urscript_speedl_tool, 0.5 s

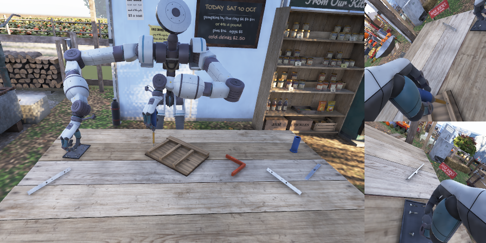R -609 726 1068, 3 100 -6, -44 -4 -90, 0, tips 24 45 134, 27 72 136, 9 54 93. L -140 560 1108, 18 98 1, 41 -9 91, 22, tips 22 -30 153, 33 -74 154, 10 -71 154. Base. Camera 750, 2 43 90, 100 -5 0

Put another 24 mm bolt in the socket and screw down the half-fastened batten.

speedl(in_tool([0.000, 0.000, 0.000, 0.00, 0.00, 0.00]), a=5) # right
rq_move(255) # right
set_thumb([0.000, 0.000, 0.000]) # right
set_index([0.000, 0.000, 0.000]) # right
set_middle([0.000, 0.000, 0.000]) # right
speedl(in_tool([-0.001, -0.003, 0.010, 0.00, 0.00, 0.00]), a=5) # left
rq_move(240) # left
set_thumb([0.000, 0.000, 0.000]) # left
set_index([0.000, 0.000, 0.000]) # left
set_middle([0.000, 0.000, 0.000]) # left
set_base([0.000, 0.000, 0.000])
